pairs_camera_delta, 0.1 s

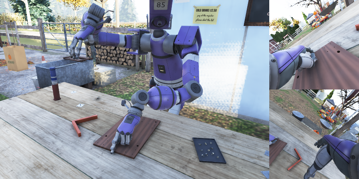R -237 -168 896, 0 94 35, -57 28 -77, 96, tips 15 -12 123, 21 106 124, 4 106 125, -13 107 122. L -49 243 789, -8 98 19, 42 -14 90, 0, tips 33 -78 94, 29 -111 121, 5 -40 64, -10 -38 59. Base. Camera 498, 0 -94 -35

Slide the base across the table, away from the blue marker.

R: position x=+0 y=+1 z=+0 | L: position x=+4 y=+4 z=+7 rotation rx=+0.8 ry=+0.1 rz=-0.7 thumb thumb_x=+0 thumb_y=+0 thumb_z=+0 index index_x=+0 index_y=+4 index_z=+2 middle middle_x=+0 middle_y=+0 middle_z=+0 ring ring_x=+0 ring_y=+0 ring_z=+1 | base forward=+0 left=+0 turn_left=+0.0
